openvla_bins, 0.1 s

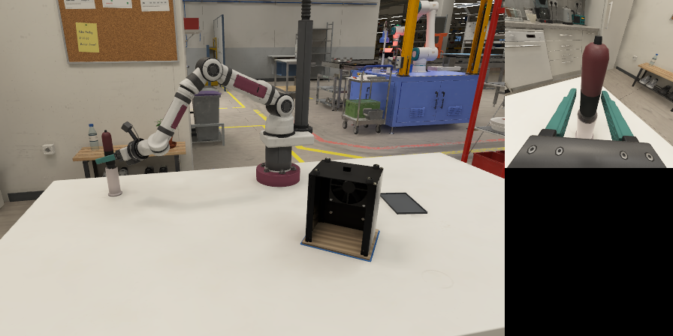R -502 -33 1178, -87 17 46, 40 -32 86, 48. Camera 497, -1 -94 -34

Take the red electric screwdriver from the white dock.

128 128 128 128 130 129 26
